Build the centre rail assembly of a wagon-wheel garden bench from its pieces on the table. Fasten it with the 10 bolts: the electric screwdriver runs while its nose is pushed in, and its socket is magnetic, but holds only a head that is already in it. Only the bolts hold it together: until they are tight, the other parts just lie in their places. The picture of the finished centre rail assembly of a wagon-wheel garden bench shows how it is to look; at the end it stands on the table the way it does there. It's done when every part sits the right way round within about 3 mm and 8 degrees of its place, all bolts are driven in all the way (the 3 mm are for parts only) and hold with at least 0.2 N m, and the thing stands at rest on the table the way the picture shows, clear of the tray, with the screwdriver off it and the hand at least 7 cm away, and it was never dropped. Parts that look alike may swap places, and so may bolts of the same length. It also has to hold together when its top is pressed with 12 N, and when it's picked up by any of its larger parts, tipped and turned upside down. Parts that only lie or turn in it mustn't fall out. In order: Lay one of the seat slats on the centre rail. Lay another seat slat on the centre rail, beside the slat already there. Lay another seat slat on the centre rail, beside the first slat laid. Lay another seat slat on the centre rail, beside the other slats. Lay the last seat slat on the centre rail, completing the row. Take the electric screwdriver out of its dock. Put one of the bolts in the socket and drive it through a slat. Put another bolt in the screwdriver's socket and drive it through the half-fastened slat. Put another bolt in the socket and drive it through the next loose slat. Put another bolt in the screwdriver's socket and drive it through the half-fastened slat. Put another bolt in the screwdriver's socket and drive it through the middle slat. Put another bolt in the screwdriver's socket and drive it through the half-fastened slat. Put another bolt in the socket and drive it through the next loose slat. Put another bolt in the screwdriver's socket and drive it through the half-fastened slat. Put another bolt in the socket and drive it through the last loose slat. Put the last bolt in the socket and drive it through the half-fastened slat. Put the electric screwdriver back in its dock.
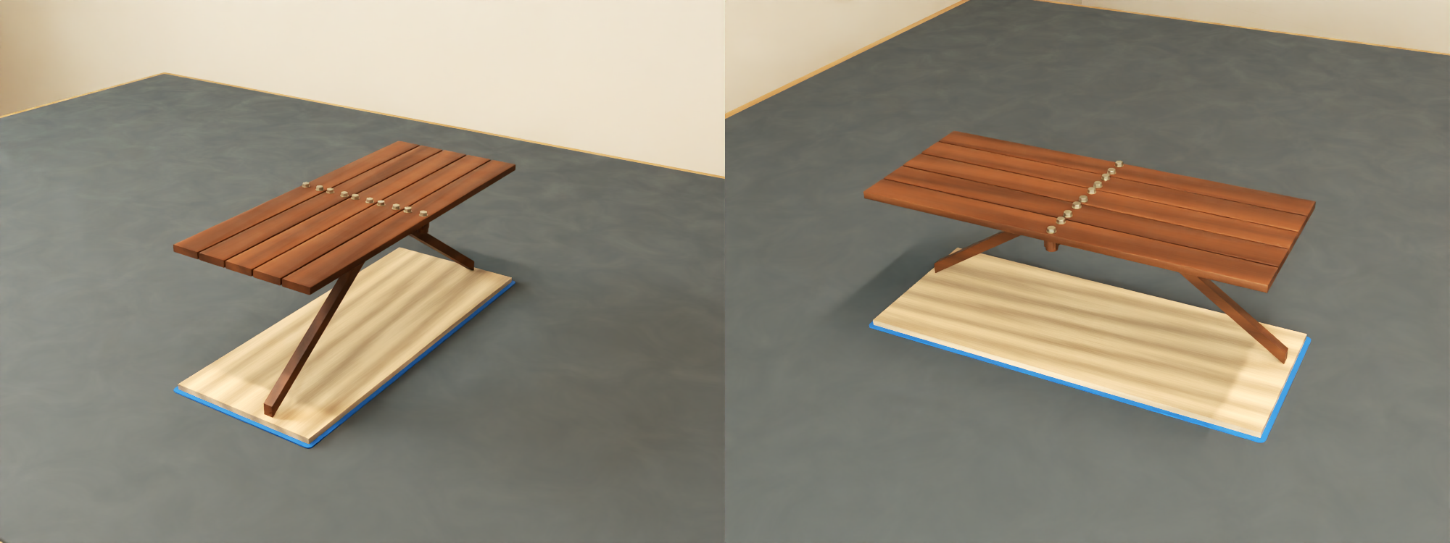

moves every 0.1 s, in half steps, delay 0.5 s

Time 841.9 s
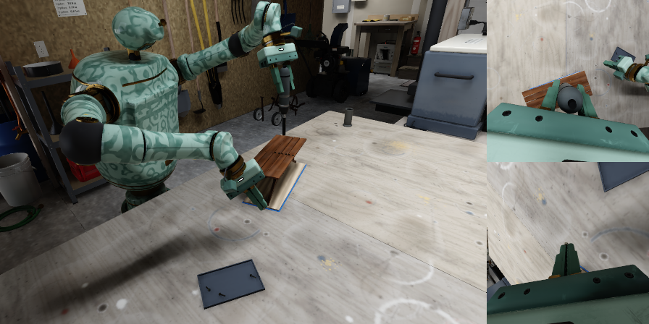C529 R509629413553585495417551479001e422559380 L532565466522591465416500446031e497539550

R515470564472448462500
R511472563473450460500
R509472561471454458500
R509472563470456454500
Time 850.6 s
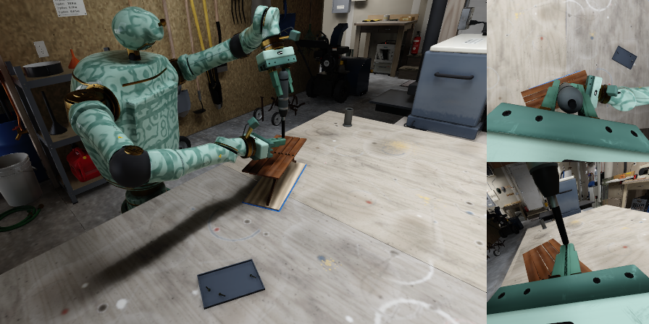C529 R530608470584516552553500415001e436580390 L531567467523591465416500446031e498540552

L501498494
R500498500 L500498498
L497498504
hold
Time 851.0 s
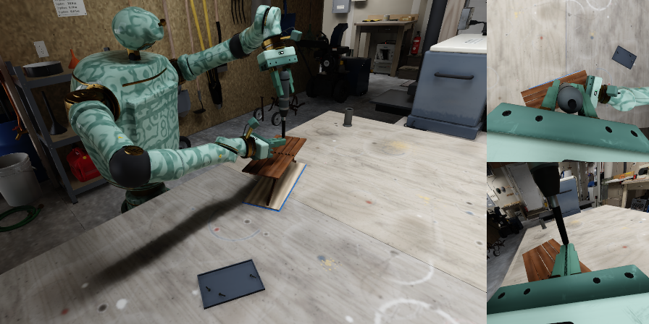C529 R530608470584516552553500415001e436580390 L531567467522591465416500446031e498540552

hold
hold
hold
Le505518495
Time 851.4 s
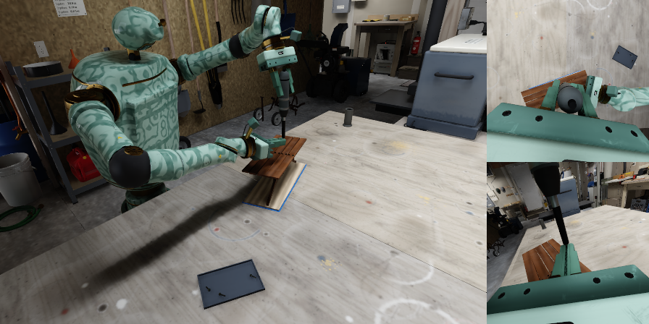C529 R530608469584516552553500415001e436580390 L531567467523591466416501446031e498540550

hold
hold
hold
hold
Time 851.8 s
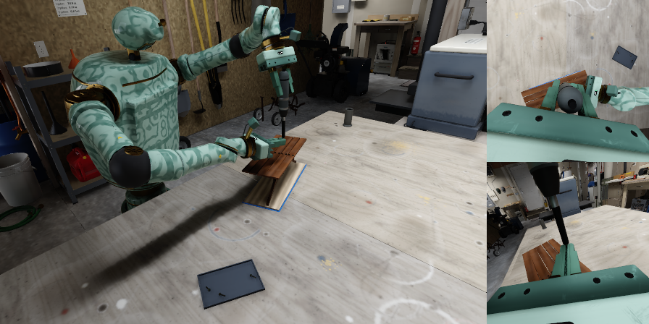C529 R530608469584516552553500415001e436580390 L531567467523591465416501446031e498540551

hold
hold
hold
hold
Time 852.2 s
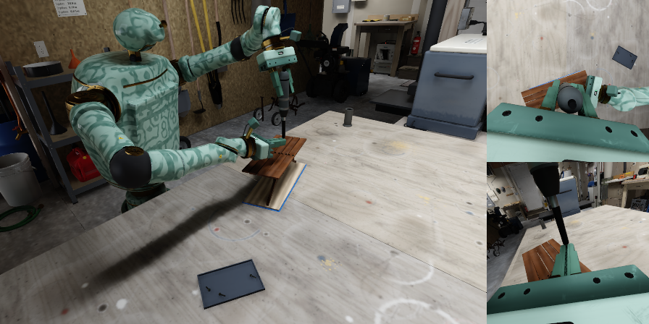C529 R530608469584516552553500415001e436580390 L531567467523591465416500446031e499543551

hold
hold
hold
hold
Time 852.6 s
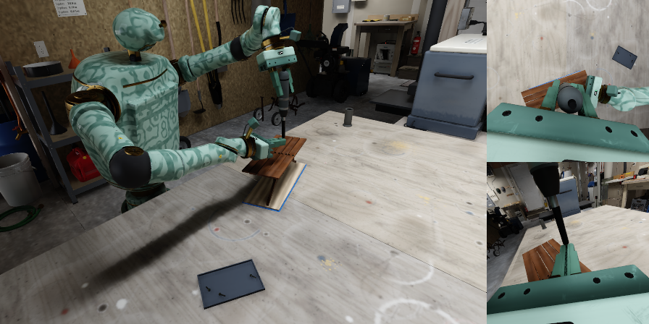C529 R530608469584516552553500415001e436581390 L531567467523591465416501446031e499543551

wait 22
L498500502
L498504502
hold
L498504500
L498506500
hold
hold
L498504502
L498506500
